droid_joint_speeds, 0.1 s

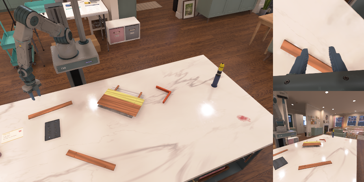R joints 27 42 -26 130 -102 -17 16, 316 -300 93, 7 -8 -99, -66 74 -11, 41. Torso joints 591. Base. Camera 1445 22 1047, -66 27 -70, 39 92 -1

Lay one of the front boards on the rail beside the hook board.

[-0.13, -0.01, 0.02, 0.01, -0.03, 0.03, 0.06, 0.62, 0.000, 0.004, 0.000, -0.02]
